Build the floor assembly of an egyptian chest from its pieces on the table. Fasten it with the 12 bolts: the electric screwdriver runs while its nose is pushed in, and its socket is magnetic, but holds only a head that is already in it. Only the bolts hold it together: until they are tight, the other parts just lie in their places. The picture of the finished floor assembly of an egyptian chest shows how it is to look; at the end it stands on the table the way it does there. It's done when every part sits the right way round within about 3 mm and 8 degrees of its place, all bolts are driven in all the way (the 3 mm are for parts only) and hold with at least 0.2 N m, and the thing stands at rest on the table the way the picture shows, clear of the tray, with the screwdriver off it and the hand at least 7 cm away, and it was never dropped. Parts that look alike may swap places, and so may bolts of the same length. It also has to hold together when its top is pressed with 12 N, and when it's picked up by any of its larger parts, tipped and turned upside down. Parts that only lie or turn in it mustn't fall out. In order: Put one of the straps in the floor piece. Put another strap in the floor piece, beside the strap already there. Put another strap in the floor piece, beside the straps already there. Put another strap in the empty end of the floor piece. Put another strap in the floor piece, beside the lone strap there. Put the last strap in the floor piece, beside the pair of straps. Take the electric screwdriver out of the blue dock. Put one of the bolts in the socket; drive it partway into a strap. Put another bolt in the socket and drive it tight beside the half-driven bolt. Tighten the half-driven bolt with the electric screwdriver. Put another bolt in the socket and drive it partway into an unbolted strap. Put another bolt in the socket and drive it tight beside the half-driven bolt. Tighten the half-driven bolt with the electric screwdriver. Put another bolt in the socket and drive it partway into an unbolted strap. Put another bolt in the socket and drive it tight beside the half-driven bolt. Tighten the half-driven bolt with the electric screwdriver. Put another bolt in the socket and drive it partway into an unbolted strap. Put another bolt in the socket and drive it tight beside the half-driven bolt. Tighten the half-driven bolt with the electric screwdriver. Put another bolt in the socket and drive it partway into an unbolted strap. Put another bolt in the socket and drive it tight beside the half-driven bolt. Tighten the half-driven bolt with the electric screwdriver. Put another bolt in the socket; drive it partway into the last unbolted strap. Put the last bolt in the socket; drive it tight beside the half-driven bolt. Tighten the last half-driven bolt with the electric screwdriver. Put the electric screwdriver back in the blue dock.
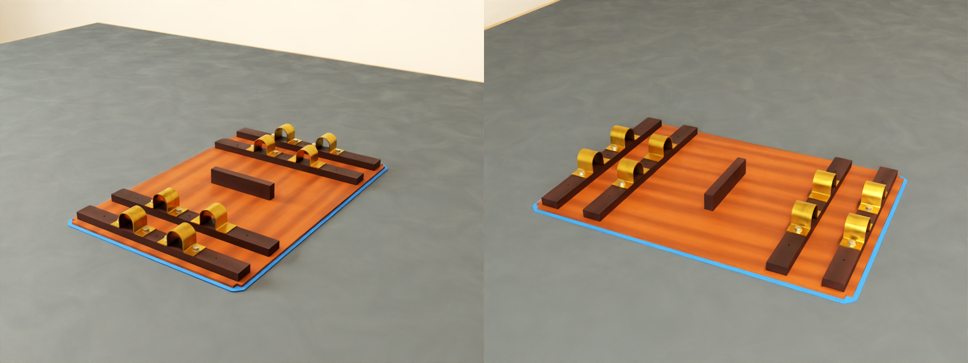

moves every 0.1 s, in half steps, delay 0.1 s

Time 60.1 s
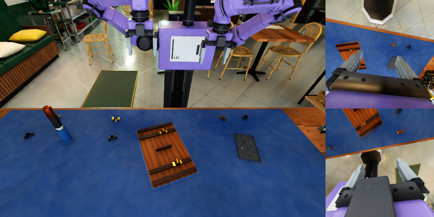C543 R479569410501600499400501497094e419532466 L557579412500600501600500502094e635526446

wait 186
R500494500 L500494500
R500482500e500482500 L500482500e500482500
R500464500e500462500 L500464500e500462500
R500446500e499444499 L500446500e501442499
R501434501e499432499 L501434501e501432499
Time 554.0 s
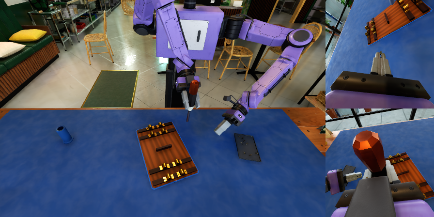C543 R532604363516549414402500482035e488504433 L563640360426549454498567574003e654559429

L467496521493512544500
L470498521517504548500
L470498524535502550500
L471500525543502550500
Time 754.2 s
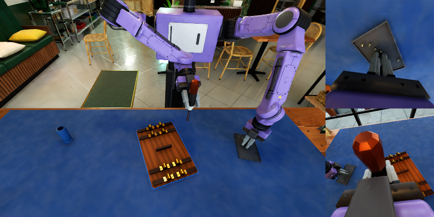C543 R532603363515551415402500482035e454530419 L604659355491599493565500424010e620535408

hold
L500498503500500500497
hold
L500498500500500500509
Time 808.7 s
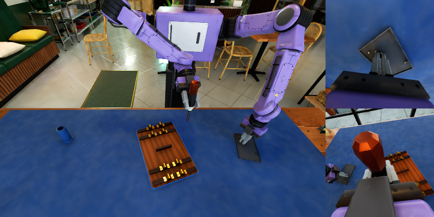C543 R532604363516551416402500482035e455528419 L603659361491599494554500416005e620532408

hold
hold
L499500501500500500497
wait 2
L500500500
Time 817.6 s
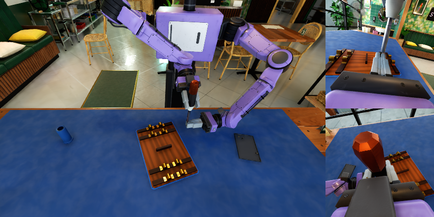C543 R532604363516551416402500482035e455527419 L530636369401499483483500599003e632574412

L501492501
hold
L501496499
hold
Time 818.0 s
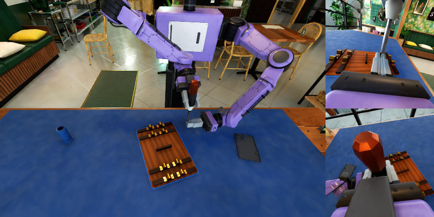C543 R532604363516551416402500482035e455527419 L530635369401500483483500599003e633574412

hold
L500498500
L501502501
L500506503
L499506507
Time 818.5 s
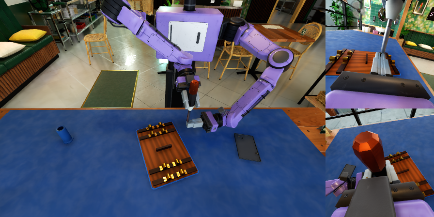C543 R532604363516551416402500482035e455528419 L530635368401499483483500599003e633574412

L497506508
hold
L499500504
hold
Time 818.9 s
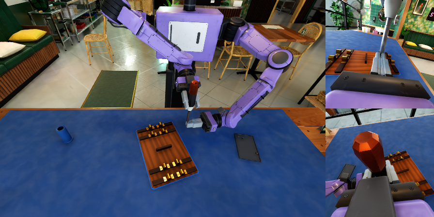C543 R532604363516551416402500482035e455528419 L530636369401499483483500599003e633575412

hold
hold
hold
L501500501500500500490
hold
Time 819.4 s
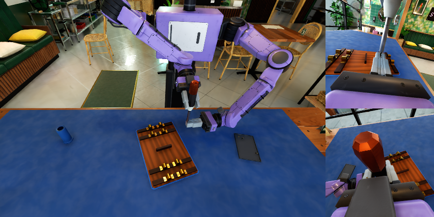C543 R532604363516551416402500482035e455528419 L529636370401499483483500599003e633574412

L500498500
L499496501
L499492501
L501490501
L501490501
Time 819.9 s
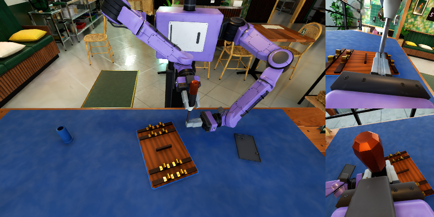C543 R532604363516551416402500482035e455528419 L529635370401499483483500599002e633574412

L500488500
L499486501
L499484499
L500486500
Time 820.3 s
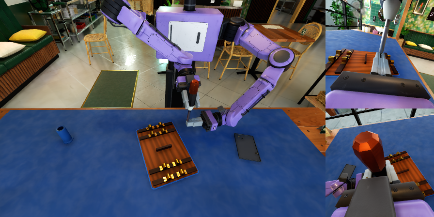C543 R532603363516551416402500482035e455527419 L530634370401500483483500599002e634573412

L499486499
hold
hold
hold
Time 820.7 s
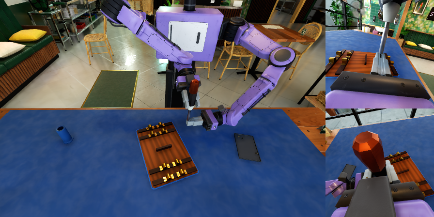C543 R532603363516551415402500482035e455527419 L530633369401500484484500599002e634572412

hold
L499498501
L499504501
L501508501
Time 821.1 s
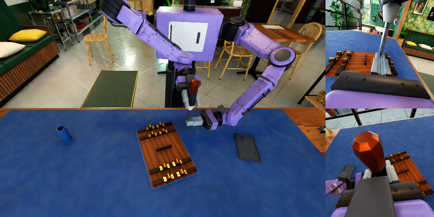C543 R532603363516551415402500482035e455527419 L529633369401500484484500599003e634572412

L501506501
hold
hold
hold
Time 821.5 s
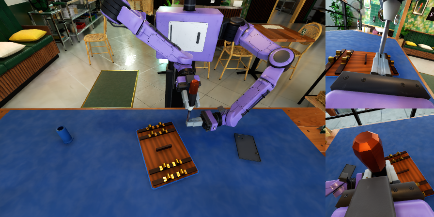C543 R532604363516551416402501482035e455527419 L530635370401500483483500599002e633573412

hold
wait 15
L500498500499500501514
L500498500499500501508
hold
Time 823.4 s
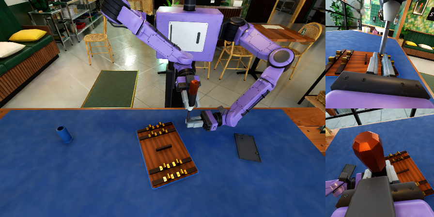C543 R532604363515551416402500482035e455528419 L529634369401499484484501599012e633573412

hold
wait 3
L501502501
L506506503
L511510503
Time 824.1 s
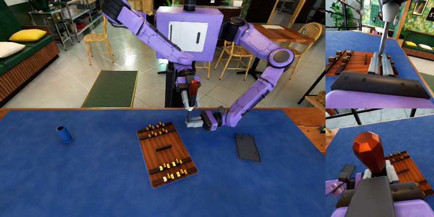C543 R532604363516551416402500482035e455528419 L530635369401499483483501599011e633574412

R501494501 L521514504
R497492503 L534514506
R493492504500496500500 L551510509
R473500510501492501500 L554508512501500496500
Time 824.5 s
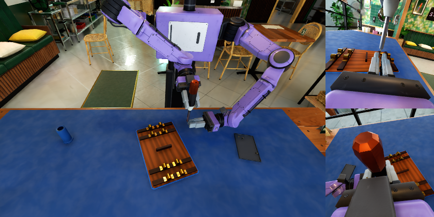C543 R531603363516551416402500481035e455527419 L535637370401499483483501599010e636574414

R449510517503484500500 L544506516503500492500
R425522523504478501500 L505508520503500480500
R405532532504472501500 L464510521506500469500
R395536536503468500500e364534572 L429514525506500458500
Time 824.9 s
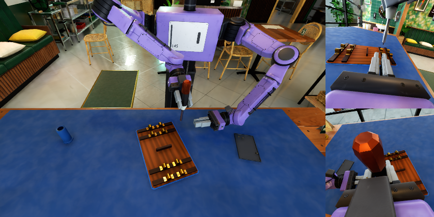C543 R523606366523553418404500472035e446527423 L539638373402506483483500599010e639571416

R395538539501466499500 L411516526507500451503
R396538537500466500500 L409520528507500451503
R398540539497468500500 L415524525507500456494
R411542535497472500500e401562611 L428530518506500466500
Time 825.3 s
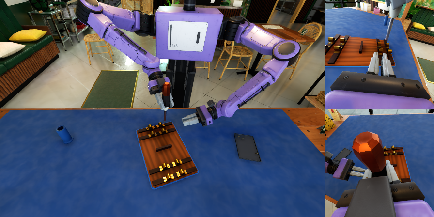C543 R503613372541553426412500452035e417536441 L523642377408536484483500599003e632565410

R429546531499478499500 L442536512504500476500
R453546521499484499500 L458540505502500484500
R474544511 L470540501
R490538504 L480536497
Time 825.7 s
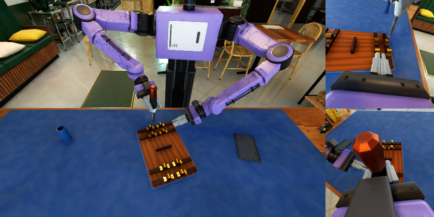C543 R493621376549552430418500442035e407546453 L515648379413546485483500599004e626569407

R499528501 L489530497
R501516501 L493518499
R501508501
hold
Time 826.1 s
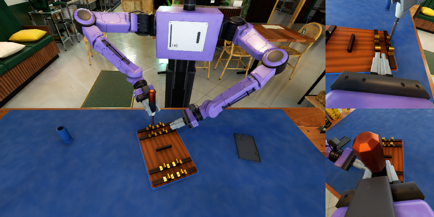C543 R493625376549552430418500442035e407549452 L513652378413546485483500599004e623572407

L500500500
hold
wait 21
R500500500
R499504499503500500500
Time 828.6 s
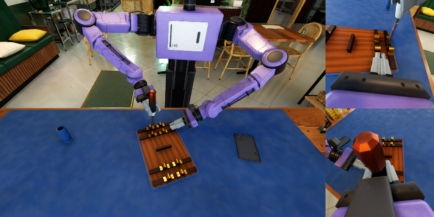C543 R493625376549552430418500442035e407549452 L513652378413546485483500599004e623573407

R499506499
R499508499
R500508500
R500508500
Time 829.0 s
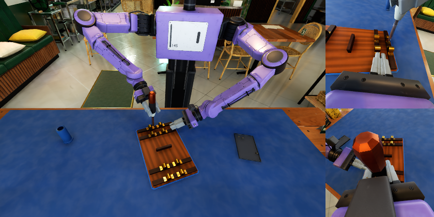C543 R493627376549553431418501442035e408549451 L513652378413546485483500599004e623573407

R500506500
R500506500
hold
R501504501
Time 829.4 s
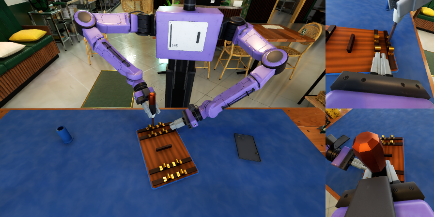C543 R493628376549553431418500442035e408550451 L513652378413546485483500599004e623573407

hold
R500504500
hold
hold
